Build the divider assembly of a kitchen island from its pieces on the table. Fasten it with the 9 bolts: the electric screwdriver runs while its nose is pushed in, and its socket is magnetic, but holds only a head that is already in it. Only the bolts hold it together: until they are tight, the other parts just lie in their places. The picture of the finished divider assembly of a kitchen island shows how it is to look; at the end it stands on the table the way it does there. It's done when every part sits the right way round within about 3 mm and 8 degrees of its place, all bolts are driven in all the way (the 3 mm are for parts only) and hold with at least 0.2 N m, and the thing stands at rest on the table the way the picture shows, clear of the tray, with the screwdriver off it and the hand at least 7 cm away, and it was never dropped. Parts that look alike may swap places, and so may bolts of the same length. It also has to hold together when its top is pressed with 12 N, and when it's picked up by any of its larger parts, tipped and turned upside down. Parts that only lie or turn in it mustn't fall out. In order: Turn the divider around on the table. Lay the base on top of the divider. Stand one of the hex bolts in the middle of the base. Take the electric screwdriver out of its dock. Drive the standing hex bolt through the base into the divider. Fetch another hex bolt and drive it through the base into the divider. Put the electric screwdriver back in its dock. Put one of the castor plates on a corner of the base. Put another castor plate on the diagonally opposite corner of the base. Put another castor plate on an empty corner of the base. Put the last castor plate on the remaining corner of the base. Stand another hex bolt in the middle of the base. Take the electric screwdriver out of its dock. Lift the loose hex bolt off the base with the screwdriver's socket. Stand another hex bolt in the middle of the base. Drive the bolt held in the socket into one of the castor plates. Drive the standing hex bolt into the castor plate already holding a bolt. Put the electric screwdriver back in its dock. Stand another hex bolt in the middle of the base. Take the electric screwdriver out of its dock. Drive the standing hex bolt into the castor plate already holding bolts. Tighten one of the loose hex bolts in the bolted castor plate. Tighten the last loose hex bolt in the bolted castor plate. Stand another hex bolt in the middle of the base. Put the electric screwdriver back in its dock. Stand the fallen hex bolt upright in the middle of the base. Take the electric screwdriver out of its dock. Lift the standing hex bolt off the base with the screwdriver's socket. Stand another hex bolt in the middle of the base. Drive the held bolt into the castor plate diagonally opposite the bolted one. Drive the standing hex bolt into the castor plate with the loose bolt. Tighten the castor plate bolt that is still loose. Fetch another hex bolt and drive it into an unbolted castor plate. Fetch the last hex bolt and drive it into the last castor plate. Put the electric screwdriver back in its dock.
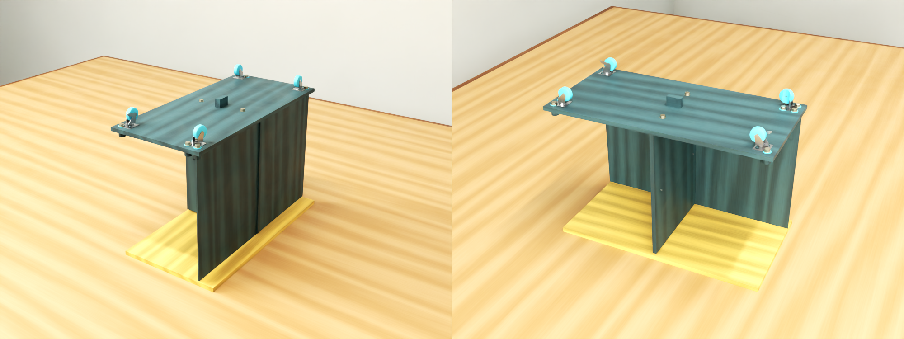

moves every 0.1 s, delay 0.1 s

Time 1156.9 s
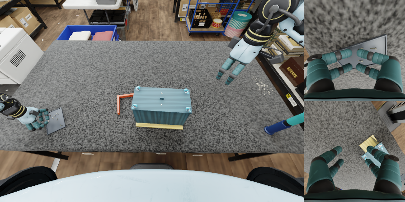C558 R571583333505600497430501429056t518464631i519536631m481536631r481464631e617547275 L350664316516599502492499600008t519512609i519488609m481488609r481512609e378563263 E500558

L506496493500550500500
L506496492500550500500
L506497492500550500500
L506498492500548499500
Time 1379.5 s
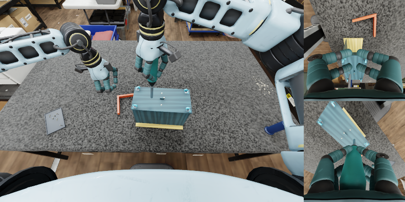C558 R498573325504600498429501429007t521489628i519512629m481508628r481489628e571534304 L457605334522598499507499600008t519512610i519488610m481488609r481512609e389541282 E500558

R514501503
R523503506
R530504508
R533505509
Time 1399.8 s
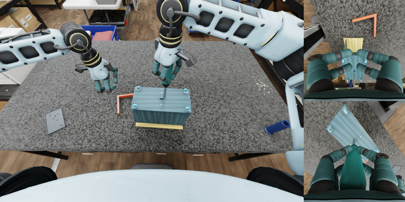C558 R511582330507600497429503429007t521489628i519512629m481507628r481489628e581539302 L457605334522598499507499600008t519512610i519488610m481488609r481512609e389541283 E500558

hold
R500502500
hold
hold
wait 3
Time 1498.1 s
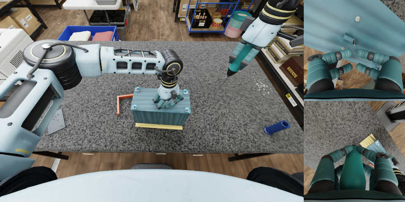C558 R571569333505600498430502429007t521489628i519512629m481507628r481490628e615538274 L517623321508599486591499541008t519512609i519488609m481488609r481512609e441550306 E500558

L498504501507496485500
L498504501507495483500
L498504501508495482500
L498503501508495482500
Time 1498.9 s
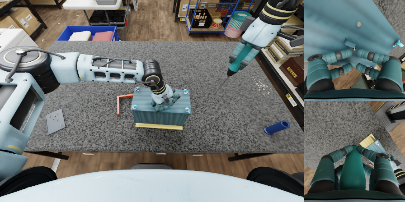C558 R571569333505600498430502429007t521489628i519512629m481507628r481490628e615538274 L518625323536593500583468546008t519512609i519488609m481488609r481512609e426553305 E500558

hold
hold
hold
hold
L499499499
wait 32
Lt500498500i500503500m500502500r500498500
Lt500495500i500505500m500505500r500495500
Li500505500
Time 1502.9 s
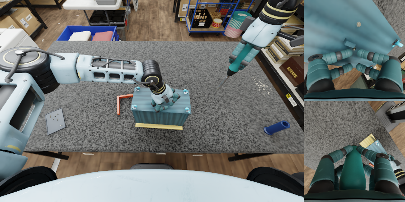C558 R571569333505600498430502429007t521489628i519512629m481507628r481490628e615538274 L518625323537593500583467546006t519512609i519489609m481489609r481511609e425553305 E500558

Lt500495500i500505500m500505500r500495500
Li500502500m500502500
Lt500499499i500503498m500502498r500497498
Lt500498499i500503498m500503498r500497498
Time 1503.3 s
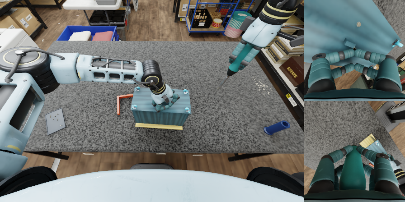C558 R571569333505600498430502429007t521489628i519512629m481507628r481490628e615538274 L518625323537593500583467546000t519507609i519493610m481493609r481507609e425553305 E500558

hold
Li500503498
hold
hold
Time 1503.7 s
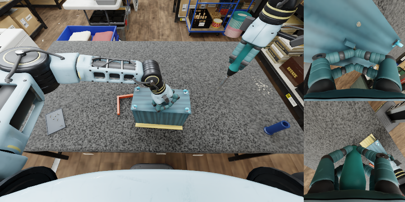C558 R571569333505600498430502429007t521489628i519512629m481507628r481490628e615538274 L518625323537593500583467546000t519506609i519494609m481494609r481506609e425553305 E500558

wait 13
Lt500499499
Lt500500499i500501498m500500499r500500499
Lt500503500i500497499m500497500r500503500
Lt500505500i500494500m500495500r500505500
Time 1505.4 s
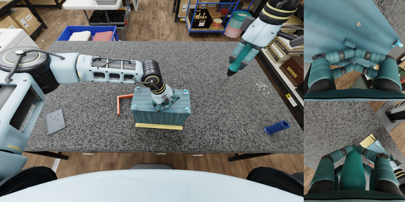C558 R571569333505600498430502429007t521489628i519512629m481507628r481490628e615538274 L518625323537593500583467546000t519507609i519494609m481493609r481507609e425553305 E500558

Lm500495500r500505500
hold
hold
Lt500501500
hold
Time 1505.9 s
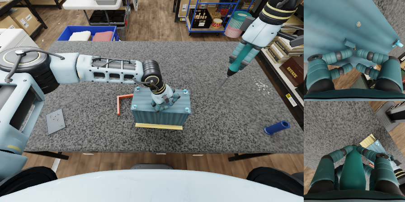C558 R571569333505600498430502429007t521489628i519512629m481507628r481490628e615538274 L518625323537593500583467546008t519512609i519488609m481488609r481512609e425553305 E500558

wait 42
L500500499
hold
hold
L499499499
hold
hold
hold
hold
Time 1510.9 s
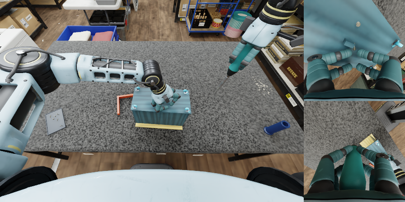C558 R571569333505600498430502429007t521489628i519512629m481507628r481490628e615538274 L519625323537593500583467546008t519512609i519488609m481488609r481512609e425553305 E500558

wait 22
Lt500498500i500502500m500502500r500498500
Lt500495500i500505500m500505500r500495500
hold
Lt500495500i500505500m500505500r500495500
Lt500496500i500505500m500505500r500495500
Lt500499499i500502498m500502499r500498499
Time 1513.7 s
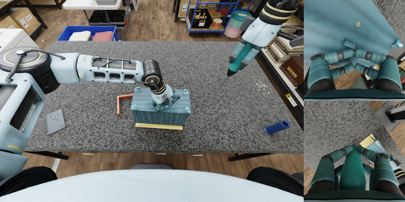C558 R571569333505600498430502429007t521489628i519512629m481507628r481490628e615538274 L519625323537593500583467546000t519507609i519492609m481492609r481508609e425553305 E500558

Lt500498499i500503498m500503499r500497499
Li500503498m500503498r500497498
Li500503498
hold
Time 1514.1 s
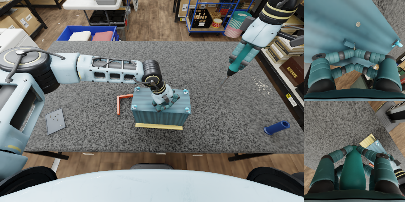C558 R571569333505600498430502429007t521489628i519512629m481507628r481490628e615538274 L519625323537593500583467546000t519506609i519493609m481494609r481506609e425553305 E500558

hold
hold
hold
hold
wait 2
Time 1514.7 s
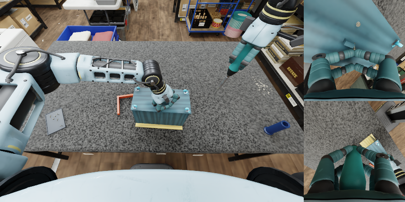C558 R571569333505600498430502429007t521489628i519512629m481507628r481490628e615538274 L519625323537593500583467546000t519506609i519494609m481494609r481506609e425553305 E500558

hold
hold
hold
hold
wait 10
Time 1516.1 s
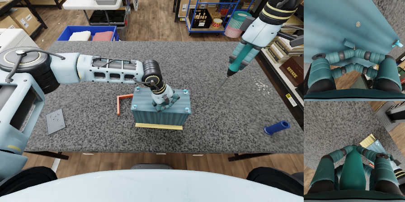C558 R571569333505600498430502429007t521489628i519512629m481507628r481490628e615538274 L519625323537593500583467546000t519506609i519494609m481494609r481506609e425553305 E500558

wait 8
Lt500499499i500502498m500502498r500498498
Lt500502499i500499499m500498499r500502499
Lt500505500i500495500m500495500r500505500
Lt500505500i500495500m500495500r500505500
hold
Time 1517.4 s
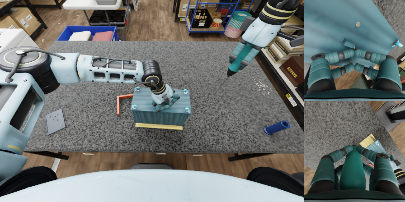C558 R571569333505600498430502429007t521489628i519512629m481507628r481490628e615538274 L519625323537593500583467546000t519508609i519492609m481492609r481508609e425553305 E500558

Lt500502500
Lm500499500r500501500
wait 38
L499499500
hold
hold
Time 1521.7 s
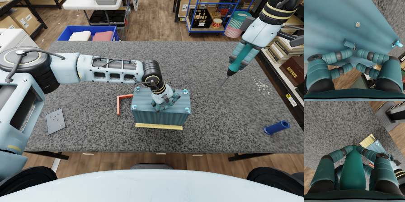C558 R571569333505600498430502429007t521489628i519512629m481507628r481490628e615538274 L519625323537593500583467546007t519512609i519488609m481488609r481512609e425553305 E500558

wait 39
Lt500495500i500505500m500505500r500495500
hold
Lt500495500i500505500m500505500r500495500
Lt500495500i500505500m500505500r500495500
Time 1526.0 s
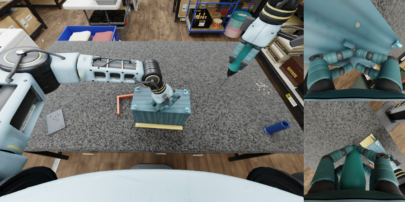C558 R571569333505600498430502429007t521489628i519512629m481507628r481490628e615538274 L519625323537593500583467546001t519509609i519491609m481491609r481509609e425553305 E500558

Lt500499499i500502498m500502498r500497498
Lt500498499i500503498m500503498r500497498
Lm500503498r500497498
hold
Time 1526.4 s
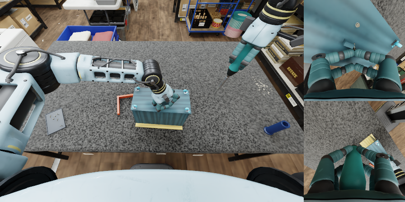C558 R571569333505600498430502429007t521489628i519512629m481507628r481490628e615538274 L519625323537593500583467546000t519507609i519493609m481493609r481506609e425553305 E500558

hold
hold
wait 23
Lt500496498i500506497m500505497r500495497
Lt500495497i500507496m500506496r500494496
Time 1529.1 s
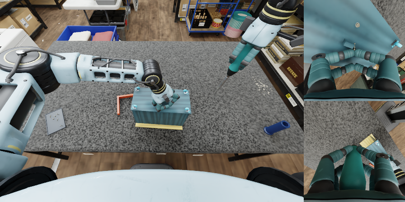C558 R571569333505600498430502429007t521489628i519512629m481507628r481490628e615538274 L519625323537593500583467546000t519507609i519493609m481494609r481506609e425553305 E500558

hold
L499499498i500507495
L499497498
L499494499
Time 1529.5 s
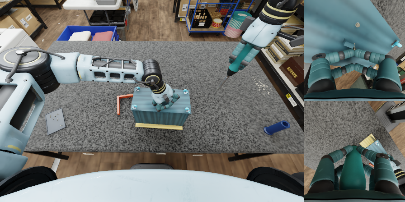C558 R571569333505600498430502429007t521489628i519512629m481507628r481490628e615538274 L519625323537593501583467546000t519506609i519493610m481494609r481506609e425553305 E500558

L500490497
L502487494m500506496r500494496
L504485489
L507486485
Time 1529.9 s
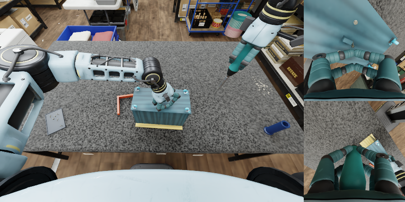C558 R571569333505600498430502429007t521489628i519512629m481507628r481490628e615538274 L519622322537593501582467546000t519505609i519494609m481494609r481506609e425552305 E500558

L506489485
L504493489
hold
hold
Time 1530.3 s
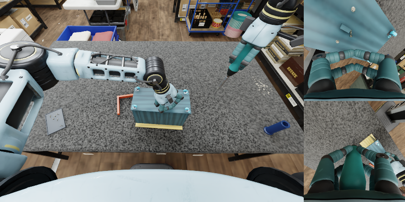C558 R571569333505600498430502429007t521489628i519512629m481507628r481490628e615538274 L521619319537593501582467546000t519505609i519494609m481494609r481506609e426550305 E500558

hold
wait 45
L498503501497501506500t500498498i500505497m500505497r500495497
L496507505492502515500t500500499i500502498m500502498r500499498
L495510507489502522500t500506500i500495500m500495500r500505500
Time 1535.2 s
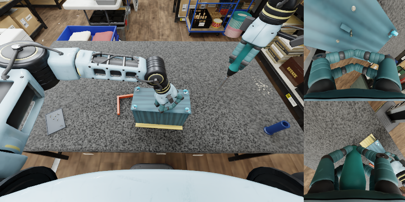C558 R571569333505600498430502429007t521489628i519512629m481507628r481490628e615538274 L521620319534594499584470546000t519506609i519494609m481494609r481506609e427550305 E500558

L495511507488502524500t500506500i500494500m500494500r500506500
L496508504491502519500
hold
hold
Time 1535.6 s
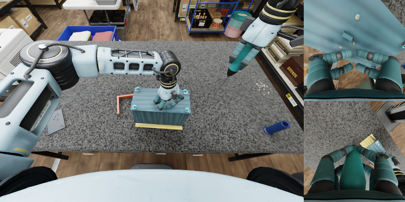C558 R571569333505600498430502429007t521489628i519512629m481507628r481490628e614538274 L518623320511598486589496546006t519511609i519489609m481489609r481511609e439550306 E500558

L498499499
hold
hold
hold
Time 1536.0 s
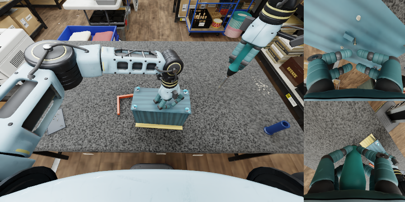C558 R571569333505600498430502429007t521489628i519512629m481507628r481490628e615538274 L518623321509599486589499546007t519512609i519488609m481488609r481512609e442550306 E500558

hold
hold
hold
hold
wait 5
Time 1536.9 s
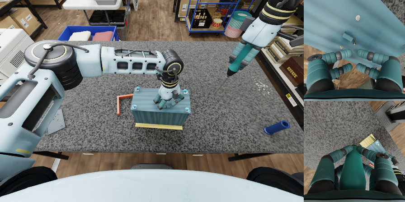C558 R571569333505600498430502429007t521489628i519512629m481507628r481490628e615538274 L518623321509599486589499546007t519512609i519488609m481488609r481512609e442550306 E500558

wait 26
L498501500
L496503503500501500500
L495506504
L496508503500502500500
L497508501500502500500
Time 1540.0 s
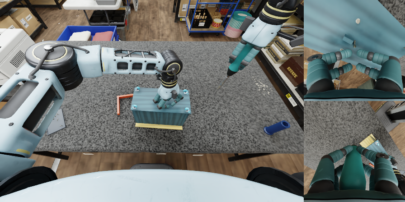C558 R571569333505600498430502429007t521489628i519512629m481507628r481490628e615538274 L518625322508599486589499545007t519512609i519488609m481488609r481512609e442551306 E500558

L498507499500502500500
L499505499
hold
L499501499
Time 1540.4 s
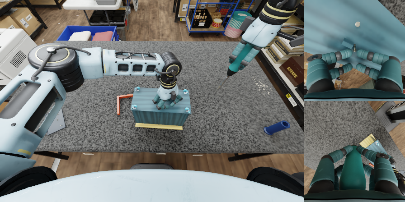C558 R571569333505600498430502429007t521489628i519512629m481507628r481490628e615538274 L517627322508599485590499543007t519512609i519488609m481488609r481512609e442552306 E500558

hold
Lt500501501
hold
Li500499501
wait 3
Lt500501502i500499502
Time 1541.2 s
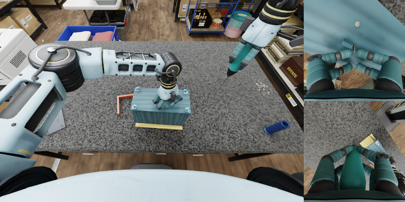C558 R571569333505600498430502429007t521489628i519512629m481507628r481490628e615538275 L517627322508599486590499543007t519511609i519488609m481488609r481512609e442552306 E500558

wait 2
Lt500502502
L499496497500501500500
L500490495
L501488494i500499501
Lt500500499i500500499
Lt500499499
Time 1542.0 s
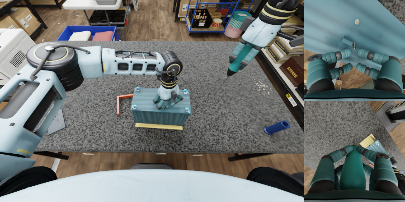C558 R571569333505600498430502429007t521489628i519512629m481507628r481490628e615538274 L518625321508599486590499543009t519513611i519488610m481488609r481512609e442551306 E500558

hold
Lt500499499
hold
hold
hold
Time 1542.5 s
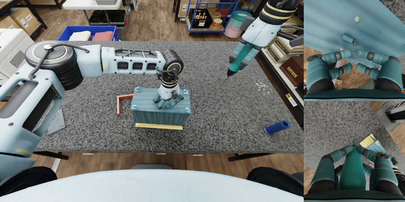C558 R571569333505600498430502429007t521489628i519512629m481507628r481490628e615538274 L518624321508599485591499542008t519512609i519488609m481488609r481512609e442550306 E500558

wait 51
L498500500498502504500
L498501501495503510500
L498503501493504515500
L498503501492505517500
L498504500492506517500
